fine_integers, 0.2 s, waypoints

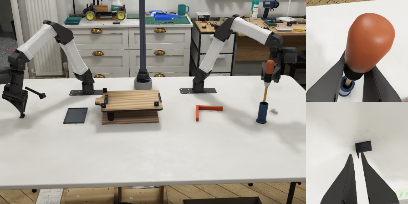R 315 -579 29, -3 -26 -97, 100 -10 0, 14. L 420 539 225, 78 -42 -47, -47 -88 0, 29. Camera 1876 -40 835, -90 5 -44, 5 100 0
31518,-57877,2948,21889,19811,-2893,1362,41964,53856,22492,24223,-6038,14493,2919

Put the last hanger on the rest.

31319,-57992,2332,21970,19816,-2887,1360,42004,53760,20328,24059,-6120,14317,1898
